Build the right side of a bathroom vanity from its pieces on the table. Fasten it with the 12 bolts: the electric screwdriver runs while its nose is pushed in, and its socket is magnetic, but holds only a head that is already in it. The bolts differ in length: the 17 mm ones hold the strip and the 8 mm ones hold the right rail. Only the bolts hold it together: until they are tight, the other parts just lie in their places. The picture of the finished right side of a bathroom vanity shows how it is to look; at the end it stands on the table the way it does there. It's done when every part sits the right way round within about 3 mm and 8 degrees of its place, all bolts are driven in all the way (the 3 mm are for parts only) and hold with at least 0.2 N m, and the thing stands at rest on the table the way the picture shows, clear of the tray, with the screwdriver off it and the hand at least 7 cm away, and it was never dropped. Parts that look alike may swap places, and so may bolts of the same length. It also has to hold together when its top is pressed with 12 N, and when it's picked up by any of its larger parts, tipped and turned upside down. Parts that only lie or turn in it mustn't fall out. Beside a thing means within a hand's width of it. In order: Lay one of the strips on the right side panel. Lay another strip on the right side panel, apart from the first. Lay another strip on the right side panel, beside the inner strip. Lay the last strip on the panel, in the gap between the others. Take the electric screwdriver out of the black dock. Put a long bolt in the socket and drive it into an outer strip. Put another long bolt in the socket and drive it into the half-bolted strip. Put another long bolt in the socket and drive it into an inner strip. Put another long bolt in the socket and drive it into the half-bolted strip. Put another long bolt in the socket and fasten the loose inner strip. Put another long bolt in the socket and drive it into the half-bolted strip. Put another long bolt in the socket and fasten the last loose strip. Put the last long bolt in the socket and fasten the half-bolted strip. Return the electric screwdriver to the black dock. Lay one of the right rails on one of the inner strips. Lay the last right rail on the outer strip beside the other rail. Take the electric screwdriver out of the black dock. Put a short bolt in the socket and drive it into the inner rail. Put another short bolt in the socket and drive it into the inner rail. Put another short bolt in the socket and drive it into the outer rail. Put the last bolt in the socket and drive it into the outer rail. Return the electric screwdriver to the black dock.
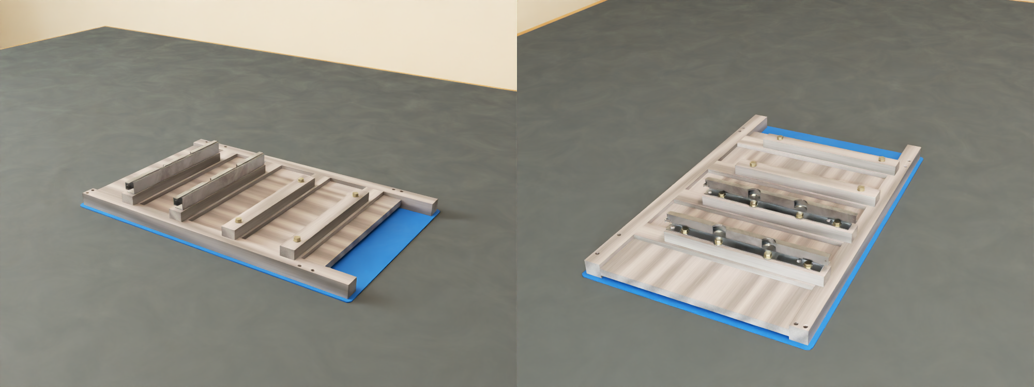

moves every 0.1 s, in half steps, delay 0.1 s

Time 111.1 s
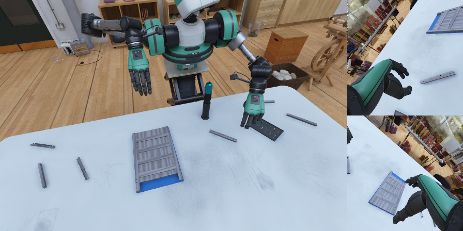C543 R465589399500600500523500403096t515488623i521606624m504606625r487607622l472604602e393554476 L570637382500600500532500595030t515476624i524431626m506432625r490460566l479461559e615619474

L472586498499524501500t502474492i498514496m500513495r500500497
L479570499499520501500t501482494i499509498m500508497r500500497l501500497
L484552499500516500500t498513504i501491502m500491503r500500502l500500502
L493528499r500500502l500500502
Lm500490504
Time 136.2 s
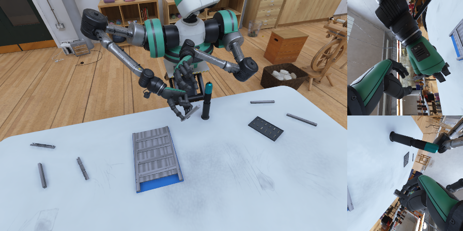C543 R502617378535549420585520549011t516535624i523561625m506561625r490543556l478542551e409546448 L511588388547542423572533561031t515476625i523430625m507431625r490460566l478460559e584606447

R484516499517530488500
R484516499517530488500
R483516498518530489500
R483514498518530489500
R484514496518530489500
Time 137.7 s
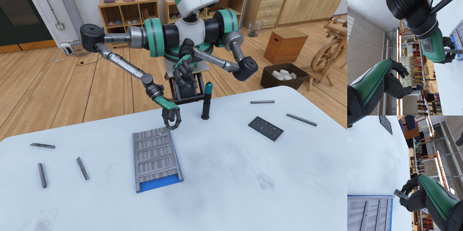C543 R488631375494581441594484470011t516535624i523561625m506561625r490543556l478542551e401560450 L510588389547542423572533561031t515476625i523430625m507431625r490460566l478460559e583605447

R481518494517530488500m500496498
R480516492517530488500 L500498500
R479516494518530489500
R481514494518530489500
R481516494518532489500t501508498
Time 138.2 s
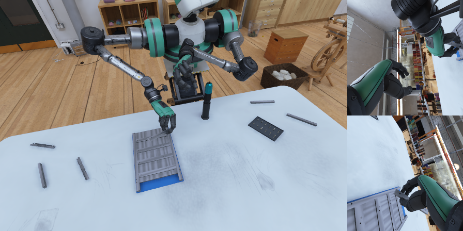C543 R482636374489590457580483443011t516535624i523561625m506561625r490543556l478542551e401562449 L510588389547542423572533562031t515476625i523430625m507431625r490460566l478460559e583606447

R480516495518532489500
R480514495518530489500
R479514494515530490500
R479514494515530490500
R480514495518530489500m500497499
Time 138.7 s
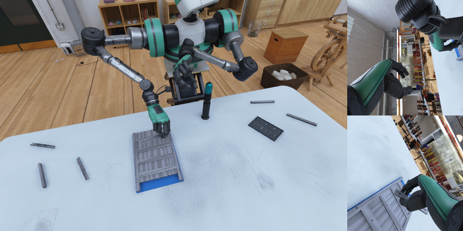C543 R477640373489596475559486421011t516535624i523561625m506561625r490543556l478542551e402563448 L510588389547542423572533562031t515476625i523430625m507431625r490460566l478460559e583606447

R481514494518530489500
R481516494518530489500
R479518494518530489500
R479520494518530489500m500496499
R483530495514524491500
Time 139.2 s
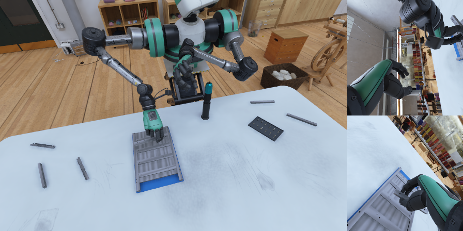C543 R472645372495600493535496406011t516535624i523561625m506561625r490543556l478542551e403562446 L510588389547542423572533562031t515476625i523430625m507431625r490460566l478460559e583606447

R487542496510518493500
R493546499506510497500
R499540501
R501524501
hold
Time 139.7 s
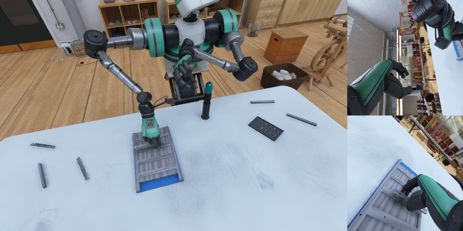C543 R470655372499600501524501403011t516535624i523561625m507561625r490543556l478542551e406564442 L510588389547542423572533562031t515476625i523430625m507431625r490460566l478460559e583606447

R500500500
hold
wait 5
Rt502508497
hold
hold
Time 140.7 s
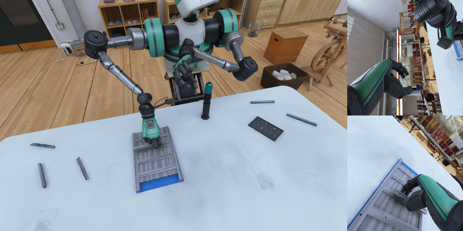C543 R470655372499600500524501403011t516535624i523561625m507561625r490543556l478542551e406564441 L510588389547542423572533562031t515476625i523430625m507431625r490460566l478460559e583606447

Rt501508498
hold
hold
hold
hold
Rm499496498
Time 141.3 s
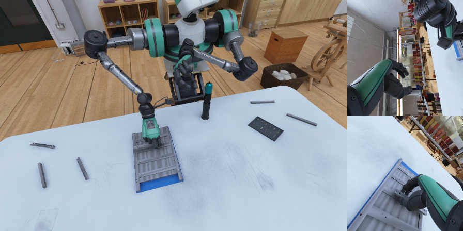C543 R470655372499600500524501403011t517535624i523561625m507561625r490543556l478542551e406564441 L510588389547542423572533562031t515476625i523430625m507431625r490460566l478460559e583606447

hold
Rt500508497
hold
hold
hold
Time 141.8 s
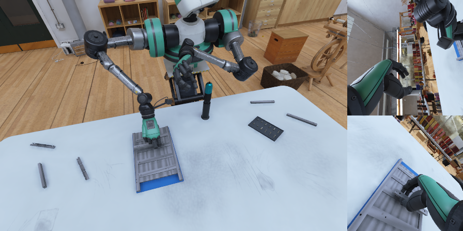C543 R470655372499600500524501403011t516535624i523561625m506561625r490543556l478542551e406564441 L510588389547542423572533562031t515476625i523430625m507431625r490460566l478460559e583606447

hold
Rt500508498
hold
hold
Ri500496499
hold
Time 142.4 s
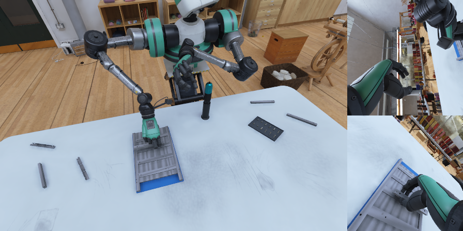C543 R470655372499600500524501403011t516535624i523561625m506561625r490543556l478542551e406564441 L510588389547542423572533562031t515476625i523430625m507431625r490460566l478460559e583606447

hold
hold
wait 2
R500506500497498500500
R501516501496494502500
R500520503496494502500
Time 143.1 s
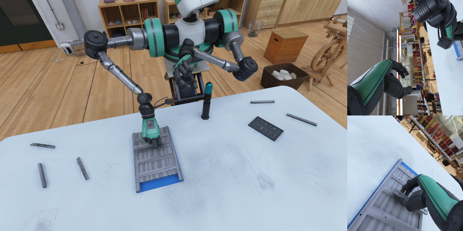C543 R470656372499600500524500403011t516535624i524561625m506561625r490543556l478542551e406565441 L510588389547542423572533562031t515476625i523430625m507431625r490460566l478460559e583606447

R500516500i499496499
R500508500
hold
hold
hold
R500500500
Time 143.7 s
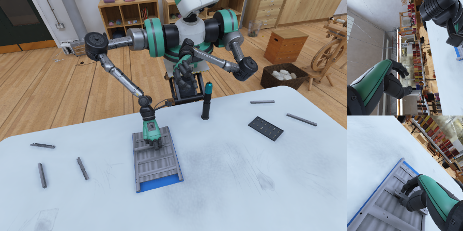C543 R470659372498600498527498404011t516535624i523561625m506561625r490543556l478542551e407566441 L510588389547542423572533562031t515476625i523430625m507431625r490460566l478460559e583606447

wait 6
R500500500
R500502500
hold
R501502501
R501502499
R501502499
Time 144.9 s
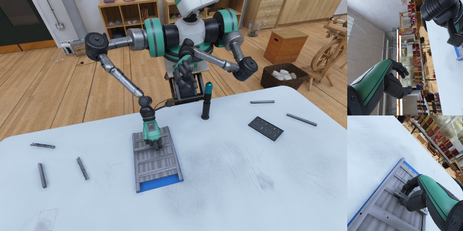C543 R470660372498600498527498404011t516535624i523561625m506561625r490543556l478542551e407566440 L510588389547542423572533562031t515476625i523430625m507431625r490460566l478460559e583606447

R501502499
hold
R500500503
R500500506
R499502507
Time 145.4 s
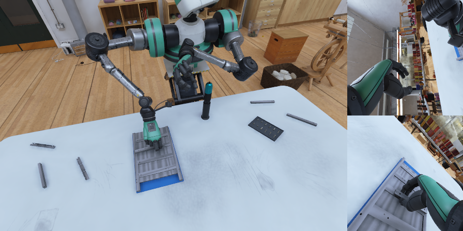C543 R470660372498600498527498404011t515535624i523561625m506561625r490543556l478542551e407566440 L510588389547542423572533562031t515476625i523430625m507431625r490460566l478460559e583606447

R497502506
R497502503m500495498
R497502500
R499502499
hold
R500502500m500495498
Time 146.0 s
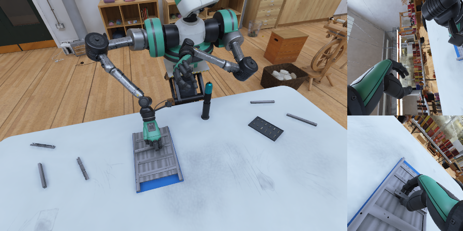C543 R470660372498600498527498404010t515536624i524561625m506562625r490543556l478542551e407566440 L510588389547542423572533562031t515476625i523430625m507431625r490460566l478460559e583606447

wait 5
Re507490495
Rt501507498
hold
hold
hold
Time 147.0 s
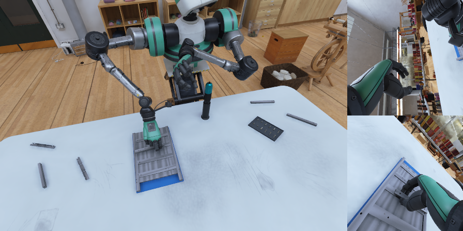C543 R470660372498600498527498404011t515536624i523561625m506562625r490543556l478542551e408565439 L510588389547542423572533562031t515476625i523430625m507431625r490460566l478460559e583605447

hold
hold
hold
Rt502508498
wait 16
R499494501
R499486501
R500482500
R503482500
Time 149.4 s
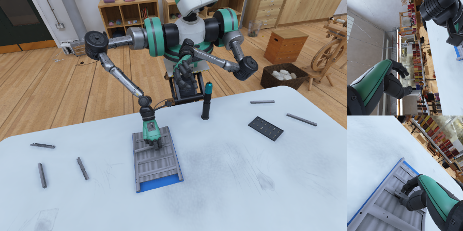C543 R470659372498600498527498404011t516536624i524561625m506561625r490543556l478542551e407565440 L510588389547542423572533562031t515476625i523430625m507431625r490460566l478460559e583605447

Rt501508497
R500496500
Rm500496499
hold
hold
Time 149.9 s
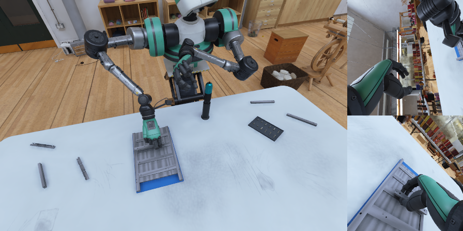C543 R470657372498600498527498404011t516536624i524561625m507561625r490543556l478542551e407564441 L510588389547542423572533562031t515476625i523430625m507431625r490460566l478460559e583605447

hold
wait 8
Rm500496498
hold
hold
hold
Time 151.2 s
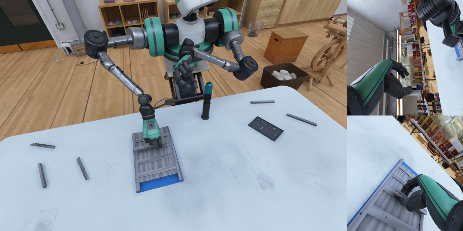C543 R470657372498600498527498404011t516536624i524561625m507561625r490543556l478542551e407564441 L510588389547542423572533562031t515476625i523430625m507431625r490460566l478460559e583605447

hold
Rt500508498
hold
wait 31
R500506500501500501500
R500510500
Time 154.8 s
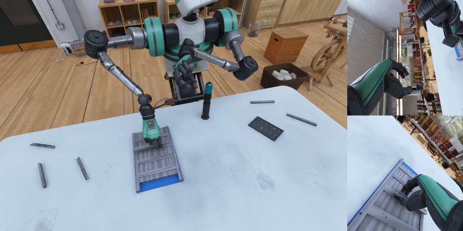C543 R470657372498600498527498404011t516535624i524561625m507561625r490543556l478542551e407564441 L510588389547542423572533562031t515476625i523430625m507431625r490460566l478460559e583605447

R501512501501502501500
R501508501
R500504500
hold
hold
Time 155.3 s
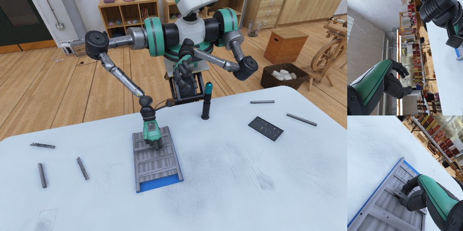C543 R470660372497600499526500403011t516535624i524561625m507561625r490543556l478542551e408564439 L510588389547542423572533562031t515476625i523430625m507431625r490460566l478460559e583605447

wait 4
R500500500
R500502500
Rt501509497
R500502500
R501502499
R501502499
